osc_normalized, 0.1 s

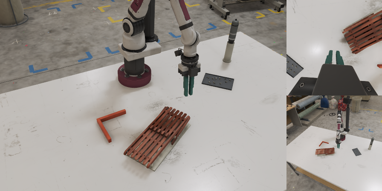R 329 97 103, 11 1 -99, -9 -100 -2, 11. Camera 1057 -483 827, -69 35 -63, 45 89 0

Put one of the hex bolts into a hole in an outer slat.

[-0.041, 0.131, 0.003, 0.006, 0.013, -0.098, 0.73]
